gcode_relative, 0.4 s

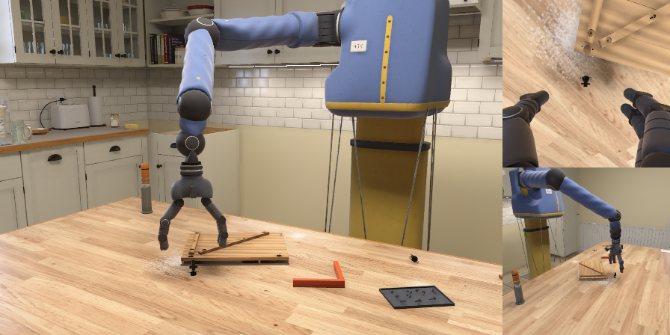R 943 -215 101, 8 7 -99, -69 72 0, 131, tips 0 -78 177, 15 76 178, -15 75 179. Base. Camera 1841 538 523, -83 -53 -19, -53 84 0

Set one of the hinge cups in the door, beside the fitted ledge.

G91 G1 X-2.7 Y3.9 Z-4.4 A-3.1 B1.6 C28.5 S103.7
M100 (thumb) 0.0 8.3 0.1
M100 (index) 0.0 -13.8 -0.1
M100 (middle) 0.0 -13.5 -0.1
